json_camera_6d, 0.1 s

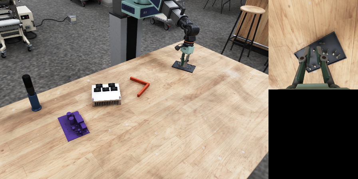R 335 -172 1371, -12 87 47, -55 -45 70, 16. Base. Camera 723, 4 -79 -61
{"arm": {"position": [0.335, -0.172, 1.371], "rotation": [-0.824, 0.180, -0.537, -0.554, -0.451, 0.700], "gripper": 0.016}, "base": [0.000, 0.000, 0.000]}

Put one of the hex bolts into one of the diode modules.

{"arm": {"position": [0.334, -0.173, 1.373], "rotation": [-0.843, 0.117, -0.525, -0.521, -0.414, 0.746], "gripper": 0.014}, "base": [0.000, 0.000, 0.000]}
